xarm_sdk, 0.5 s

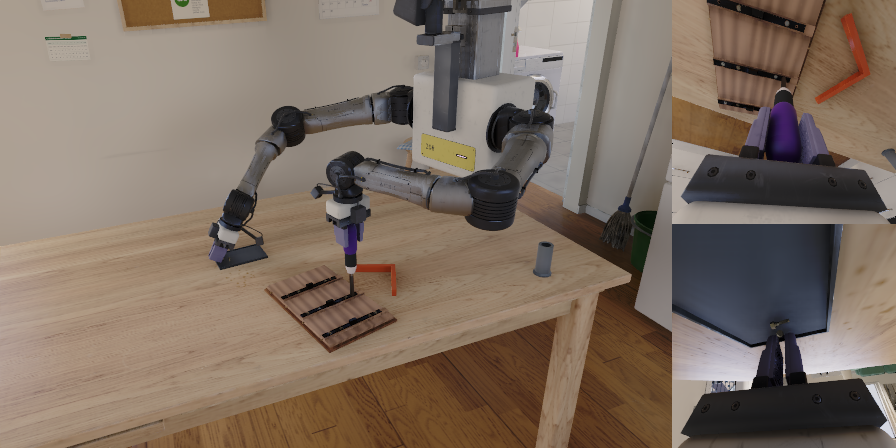R 703 -331 23, 47 -16 -87, 33 95 1, 7. L 522 93 187, -1 -1 -100, -100 -2 1, 34. Base. Camera 1193 999 763, -52 -74 -43, -81 59 -4
right.set_servo_cartesian([702.8, -330.7, 23.2, 179.6, 30.0, 160.7])
right.set_gripper_position(66)
left.set_servo_cartesian([521.7, 93.4, 187.2, 179.7, -0.5, -88.9])
left.set_gripper_position(307)
base.move(0.0, 0.0, 0.0)

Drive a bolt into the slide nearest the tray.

right.set_servo_cartesian([701.4, -330.6, 23.2, 179.6, 30.0, 160.7])
right.set_gripper_position(0)
left.set_servo_cartesian([521.4, 93.3, 183.4, 179.9, -0.5, -88.9])
left.set_gripper_position(13)
